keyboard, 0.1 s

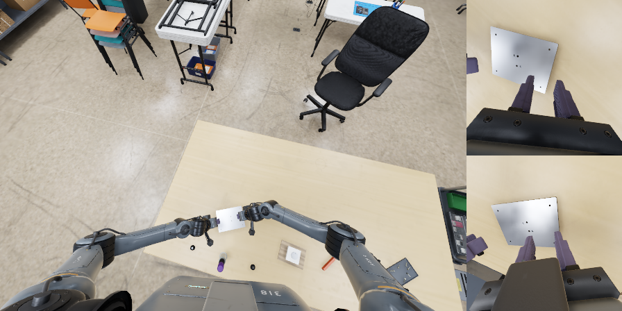R 53 1002 2, -28 96 -6, 93 29 21, 36. L -109 1001 -35, 29 96 7, -93 30 -21, 36. Base. Camera 1089, 0 93 36, 100 0 0

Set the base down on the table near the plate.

R> d2 f16 s2 e1 L> d6 f16 w1 e1
